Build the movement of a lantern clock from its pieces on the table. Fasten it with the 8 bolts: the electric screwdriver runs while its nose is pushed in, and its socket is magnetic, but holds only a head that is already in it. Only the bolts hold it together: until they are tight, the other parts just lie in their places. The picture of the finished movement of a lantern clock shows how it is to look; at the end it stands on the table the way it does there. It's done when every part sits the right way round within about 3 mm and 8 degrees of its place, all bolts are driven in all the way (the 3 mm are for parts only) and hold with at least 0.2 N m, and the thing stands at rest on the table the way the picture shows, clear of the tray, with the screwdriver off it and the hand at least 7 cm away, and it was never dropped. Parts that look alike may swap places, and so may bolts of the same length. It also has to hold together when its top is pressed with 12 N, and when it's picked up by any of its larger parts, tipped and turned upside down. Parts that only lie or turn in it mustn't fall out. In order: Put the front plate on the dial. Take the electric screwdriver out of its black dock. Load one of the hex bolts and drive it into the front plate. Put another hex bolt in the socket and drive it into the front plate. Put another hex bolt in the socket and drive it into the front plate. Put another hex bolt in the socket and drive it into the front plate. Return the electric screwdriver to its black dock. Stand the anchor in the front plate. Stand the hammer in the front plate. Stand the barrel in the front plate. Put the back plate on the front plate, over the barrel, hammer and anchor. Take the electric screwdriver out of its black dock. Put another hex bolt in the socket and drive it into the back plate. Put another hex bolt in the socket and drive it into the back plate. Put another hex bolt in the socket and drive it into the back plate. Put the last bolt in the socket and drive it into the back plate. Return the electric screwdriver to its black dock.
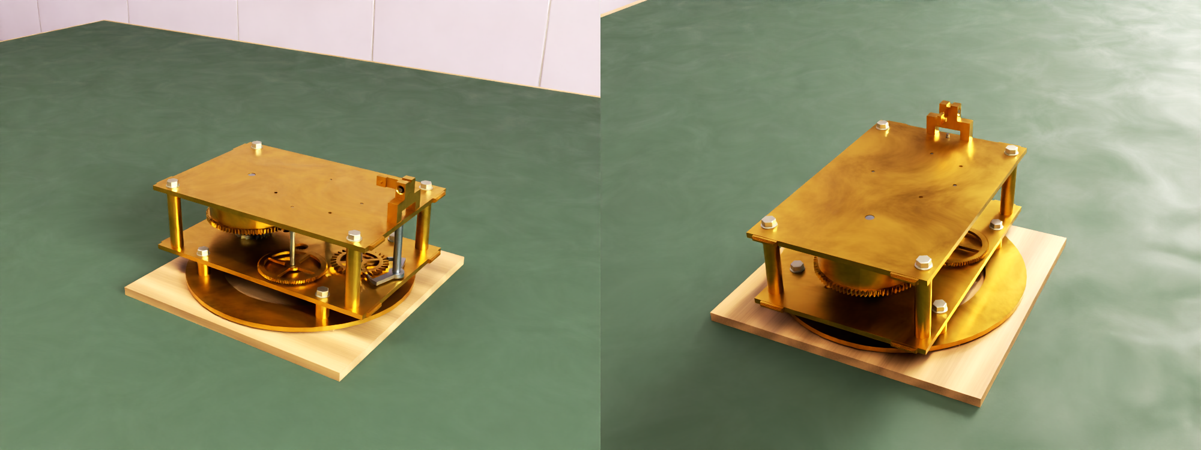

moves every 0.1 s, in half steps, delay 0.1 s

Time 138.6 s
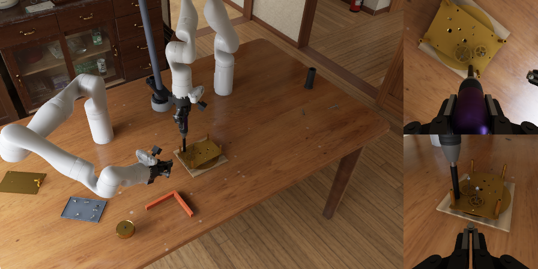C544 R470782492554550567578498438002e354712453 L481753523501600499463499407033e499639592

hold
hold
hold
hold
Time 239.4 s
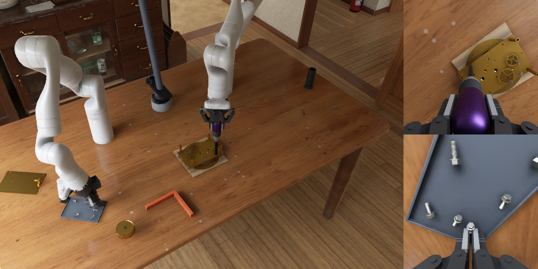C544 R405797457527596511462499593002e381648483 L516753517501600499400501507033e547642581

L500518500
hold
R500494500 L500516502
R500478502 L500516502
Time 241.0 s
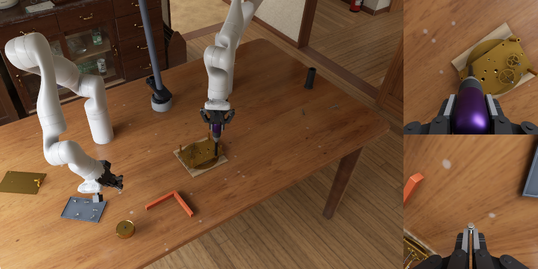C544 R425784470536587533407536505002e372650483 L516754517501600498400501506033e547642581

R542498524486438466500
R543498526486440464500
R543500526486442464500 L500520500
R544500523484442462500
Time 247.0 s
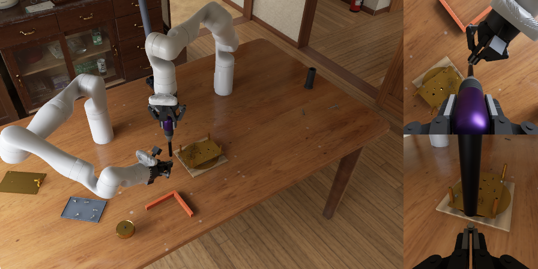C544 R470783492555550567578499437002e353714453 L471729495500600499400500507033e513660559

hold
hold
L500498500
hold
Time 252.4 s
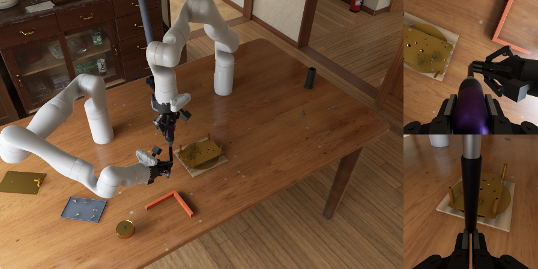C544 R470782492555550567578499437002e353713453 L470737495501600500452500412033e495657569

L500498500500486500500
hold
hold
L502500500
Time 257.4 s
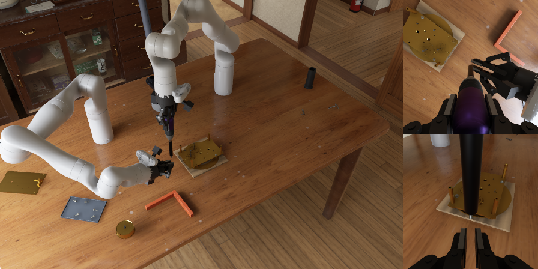C544 R470782492554550568579499438010e354713453 L470730495501600500463500407033e495657569

hold
R498500498502502502500 L504498501
R491500495506508511500 L517500505
R482500491510516523500 L534500513
R473500484514526536500e494442515 L556500521
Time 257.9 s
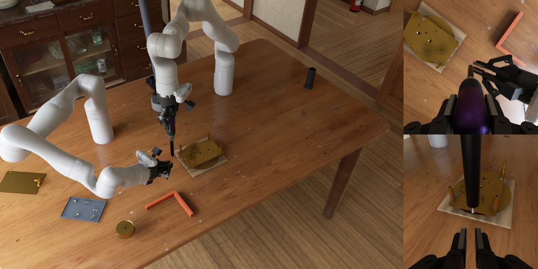C544 R468782491554552566575507434010e353710454 L473730496501600500463500407033e497654571

R466502479520534547500 L571498529
R464498477522538551500 L582500532
R462498480522542551500 L578508530
R462500476520544551500 L558530523e518478523
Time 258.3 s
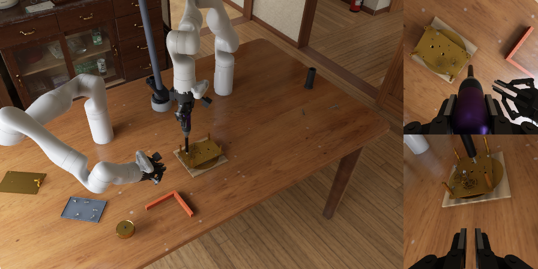C544 R460783487551561561545541421010e353693458 L489731502501600500463500407033e505645579

R461500474520544549500 L539548514
R460500476520546549500 L517558507
R460500478520548547500 L507554503
R460500476519550546500 L500546500
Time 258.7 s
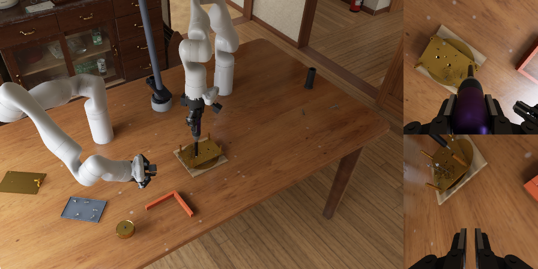C544 R451783482547570554499561421010e357676465 L494742504501600500463500407033e506644580

R459500474519552546503 L498536500
R459498474517552544500 L498516500
R462498476517552542497
R460500476514554540500 L500498500
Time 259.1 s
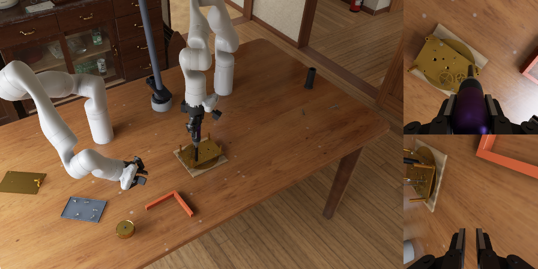C544 R442782477542578546450563440012e363663473 L494747504501600500463500407033e505645579

R462500476514556538500
R462498476514558536500
R462500476514558536500
R462500476512558535500
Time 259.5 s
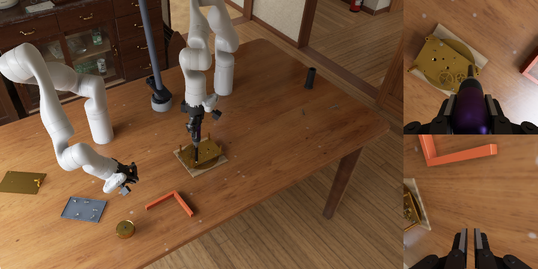C544 R434782473538584538416549475008e370653480 L494747504501600500463500407033e505645579

R460500476511558533500
R460500478511560531500
R462500478509560529500
R462498478508560527500
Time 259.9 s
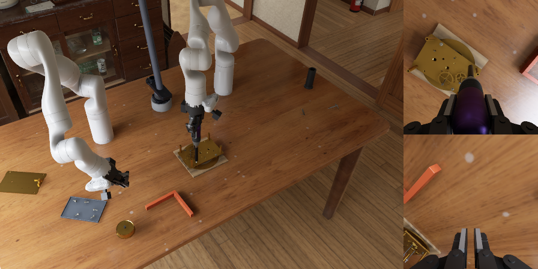C544 R426782468534590529406529519008e377646487 L494747504501600500463500407033e505645579

R462498478508560525500e522478525
R464498477508560523500
R464498477505560521500
R464498475505562521500
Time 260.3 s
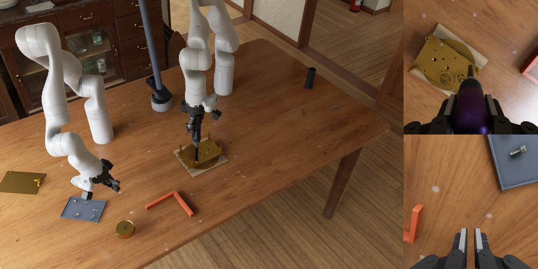C544 R419781463529594520421512560008e382642492 L494747504501600500463500407033e505645579

R464500477505564519500
R464498477503562518500
R462498476501562516500
R464498475502564514500
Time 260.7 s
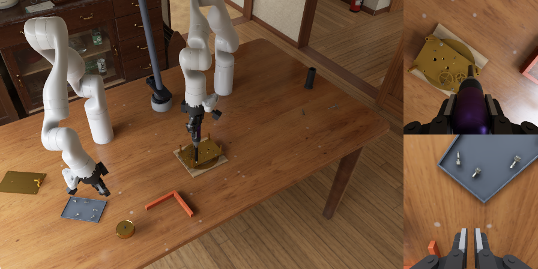C544 R412781457524597510456502590008e388639496 L494747504501600500463500407033e505645579

R464500477502564512500
R464506479500564510500
R467512481500556510500
R480526489499532506500
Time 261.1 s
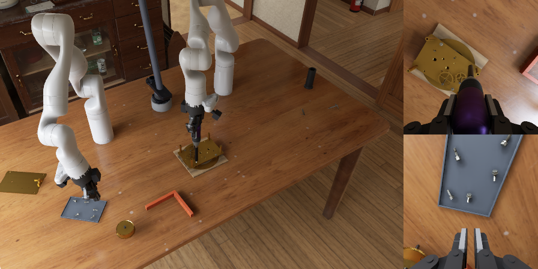C544 R405782451519598501500499600008e392638497 L494747504501600500463500407033e505645579

R493534497
R498526502
R500506498500500500500
hold
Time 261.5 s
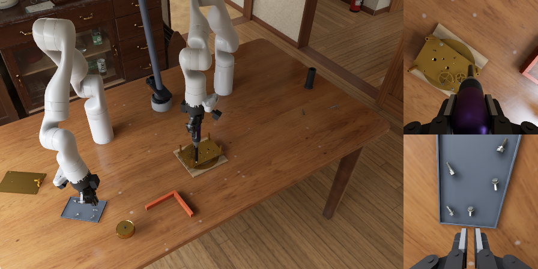C544 R404787451518598500505499600008e392640494 L494747504501600500463500407033e505645579

R500500500
hold
hold
hold
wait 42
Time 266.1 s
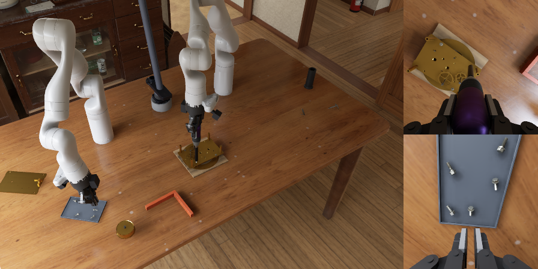C544 R404787451518598500505499600008e392640494 L494747504501600500463500407033e505645579

hold
hold
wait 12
R500502500 L500500500
R502512500 L498506500
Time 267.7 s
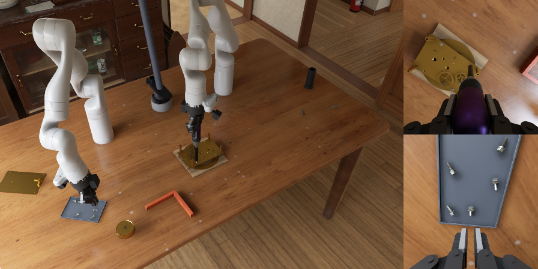C544 R404787451518598500505499600008e392640494 L494747504501600500463500407033e505645579

R502526500 L498512500
R500540502 L498512500
R500542502 L500504498
R502534502 L500500498
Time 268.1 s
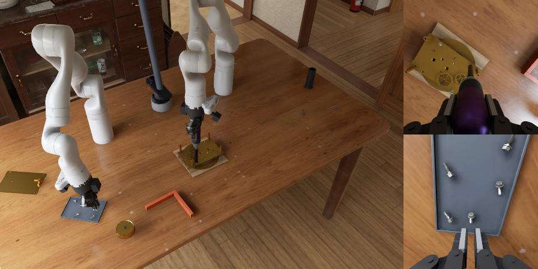C544 R404794451518598500504499600008e392644488 L494750504501600500463500407033e505646578

R502522500 L500502500
R500512502
R500506500 L500502500
R500502500
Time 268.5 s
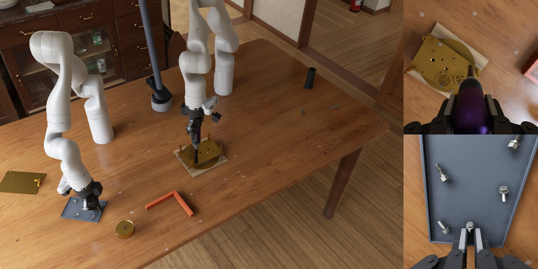C544 R404798451518598500505499600008e391646486 L494750504501600500463500407033e504646578

hold
hold
R500502500500500500495
hold
hold
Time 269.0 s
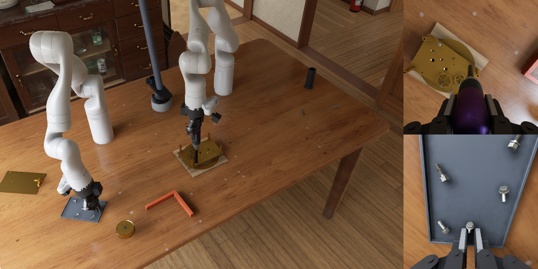C544 R404798451518598500505499600003e391646486 L494751504501600500463500407033e504646578

hold
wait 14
L500502500
L500508500
L500512500
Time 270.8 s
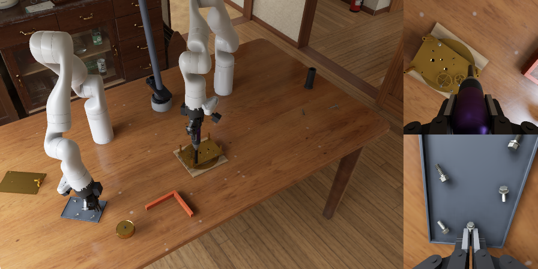C544 R404798451518598500505499600002e391646486 L494751504501600500463500407033e504646577

L500512500
L498514500
hold
L500510502
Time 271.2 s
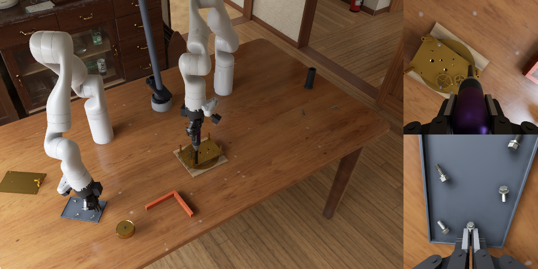C544 R404798451518598500505499600002e391646486 L494752504502600500463501407033e504646577

hold
hold
L500512500
L500516500
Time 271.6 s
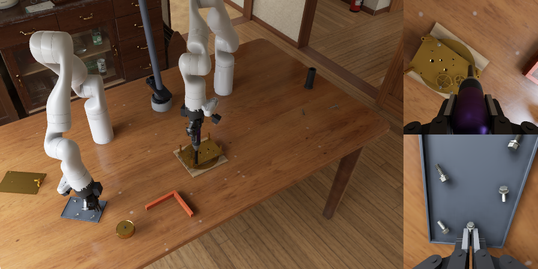C544 R404798451518598500505499600002e391646486 L494752504502600500463501407033e504646577

L500518500
hold
L498518502
hold
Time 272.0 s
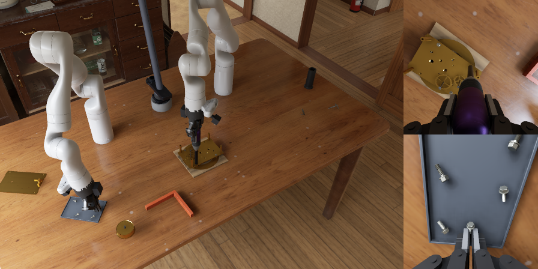C544 R404798451518598500505499600002e391646486 L494753504502600500463501407033e504647577

L500518502
L498518502
L500520502
hold
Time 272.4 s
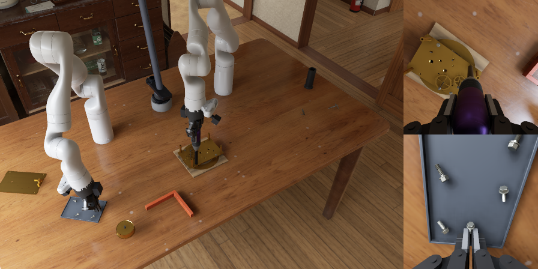C544 R404798451518598500505499600002e391646486 L494753504502600500463500407033e504646577

R500498500
R500484498
R502464498500498500500 L498520502
R509444503500486498500 L500520502
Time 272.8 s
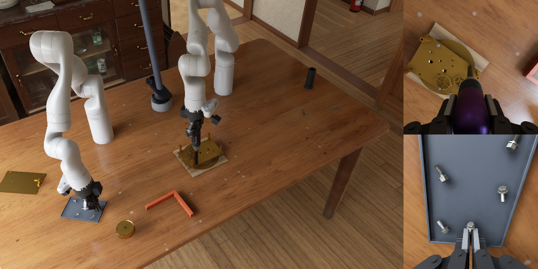C544 R404796451518598500505499600002e392644488 L494753504502600500463500407033e504647577

R514438512501470496500
R525456516501452492500e480482525 L497522505
R533484519500440490500
R538500524502434488500
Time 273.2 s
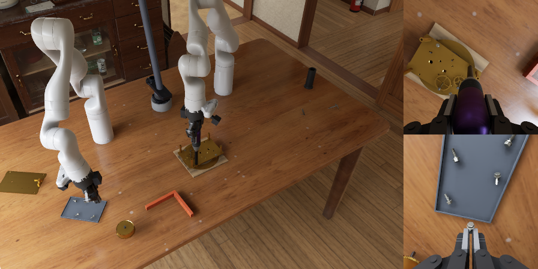C544 R408785454522597505479500598002e389640494 L494754504502600500463500407033e504647577

R538500522501434484500
R538500522499434482500e458516478
R538500522497436480500
R540498522497436478500 L500520502
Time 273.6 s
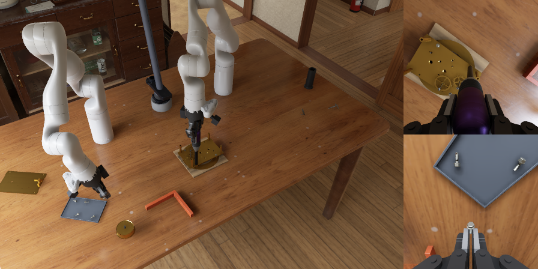C544 R416785460527595517435505576002e382643490 L494754504502600499463500407033e504647577

R538498524496436476500
R538498524494438475500
R536498525494440473500
R538498524493440471500
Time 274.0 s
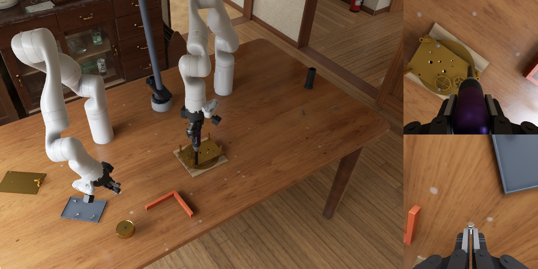C544 R423784465533591527410521539002e376648485 L494754504502600500463500407033e504647577

R538498524491438469500e459534470
R541500526491438467500
R540500524488440465500
R538498524488442463500
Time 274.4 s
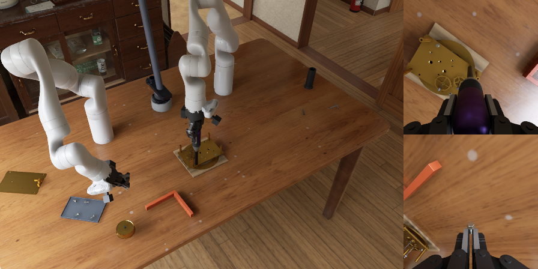C544 R431784471538585538410543494002e368655479 L494754504502600500463500407033e504647577

R536498525488442461500
R538498524487444459500
R540498524485444458500 L498522502
R541500526485446456500
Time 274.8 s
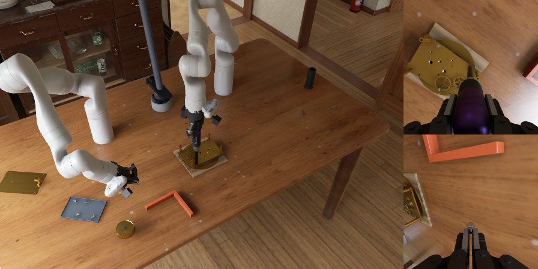C544 R439784476543577547436562455002e361665472 L494754504502600499463500407033e504647577

R541500526485448454500e462572464
R540500524483450454500
R540498524482452452500
R538498524482454450500
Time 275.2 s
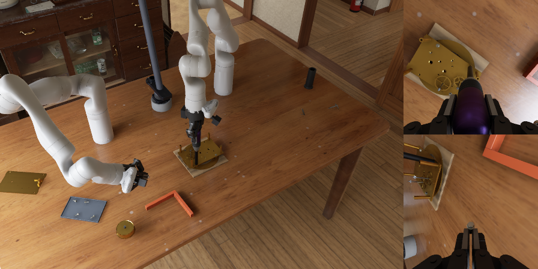C544 R447784481547569555481569430002e354680464 L494754504502600500463500407033e504647577

R538498524482456448500
R540498524479458447500
R538500524479458447500
R538500524479460447500
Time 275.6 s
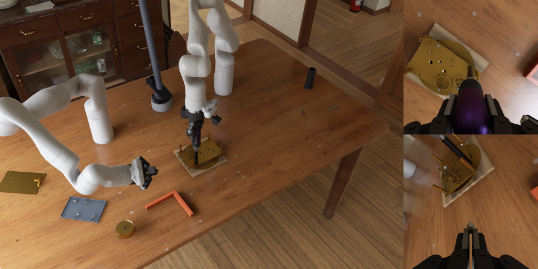C544 R456783485553558562530555422002e350698458 L494754504502600500463500407033e504647577

R541498526479462445500
R540498524477466445500
R538498524477468445500
R531498519482474452500
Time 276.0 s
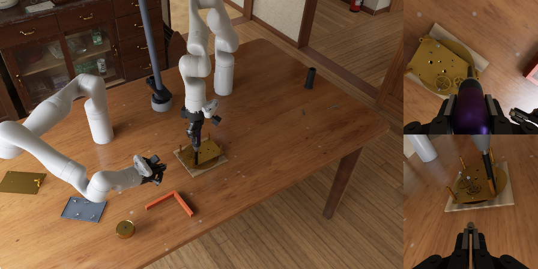C544 R465783490556547568567522430002e349717454 L494754504502600500463500407033e504647577

R523498515486482464500
R513498508490490477500
R507500505e500524500
R502500502500498498500
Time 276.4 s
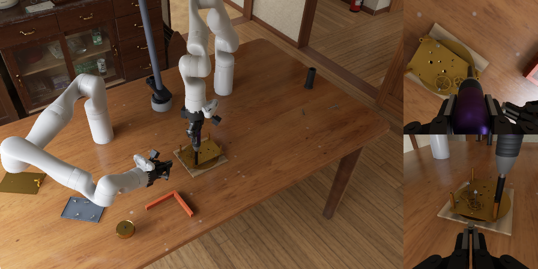C544 R470782493558540571578499437002e350727453 L494754504502600500463500407033e504647577

hold
hold
hold
hold
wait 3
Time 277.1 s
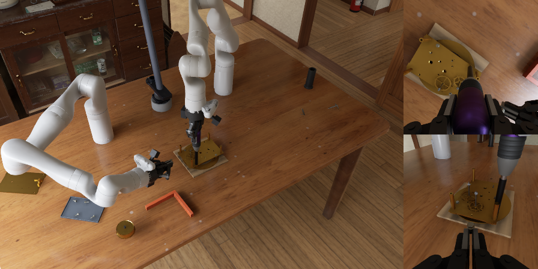C544 R470782493557540571578499438002e350728453 L494754504502600500463500407033e504647577

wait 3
L499516504
L499500504
L499478504
L498446502
L496416501
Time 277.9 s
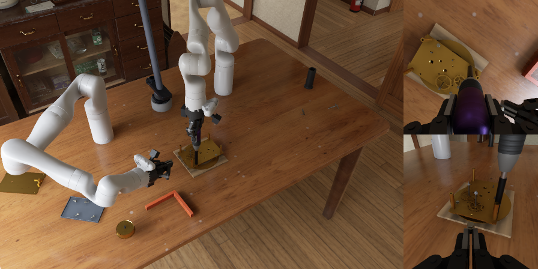C544 R470782493557540571578499438002e350728453 L494749505502600500463500407033e505645578

L491400493
L474418490
L444446479
L418474470
